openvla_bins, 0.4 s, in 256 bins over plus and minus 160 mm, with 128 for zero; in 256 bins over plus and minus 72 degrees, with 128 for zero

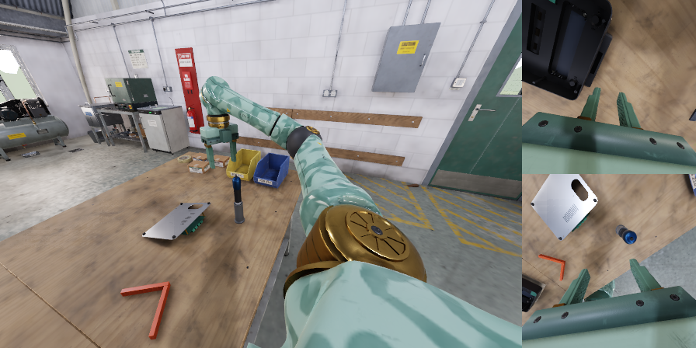R -129 -44 597, 0 88 47, 75 -31 58, 72. L -519 426 67, 0 88 48, 9 48 -87, 31. Base. Head -67 29. Camera 571, 0 -88 -48

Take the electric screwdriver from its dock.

136 130 190 128 143 136 167 162 137 66 129 149 141 71 128 128 128 128 128
